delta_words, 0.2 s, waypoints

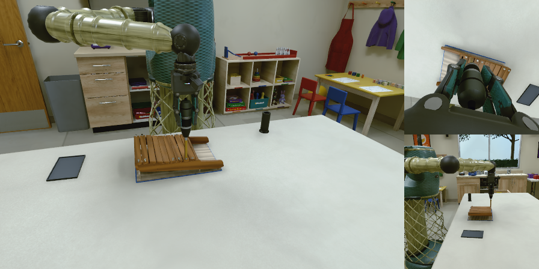R -47 301 721, 0 100 0, -97 0 -25, 35. Base. Camera 517, 1 45 89, 100 -2 0

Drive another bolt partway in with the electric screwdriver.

R left 3 up 11 away 8 close 10 B500500500
